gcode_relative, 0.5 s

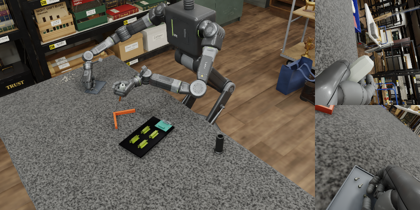R 564 -345 -2, -13 17 -98, 81 59 -1, 1, tips 17 35 106, 19 59 108, 6 43 74, -10 40 66, -22 39 59. L 632 59 255, 81 -52 27, -59 -71 39, 0, tips 34 -65 102, 20 -41 64, 5 -39 65, -9 -35 61, -22 -33 58. Base. Camera 1222 1295 1155, -46 -64 -61, -78 62 -5

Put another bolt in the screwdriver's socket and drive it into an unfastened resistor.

T1 G91 G1 X0.1 Y0.4 Z-6.8 A0.0 B0.0 C0.0 S0.5
T1 M100 (thumb) 0.3 3.9 0.0
T1 M100 (index) 0.3 -4.6 0.0
T2 G91 G1 X-0.7 Y0.6 Z0.4
T2 M100 (ring) -1.2 0.0 -0.3
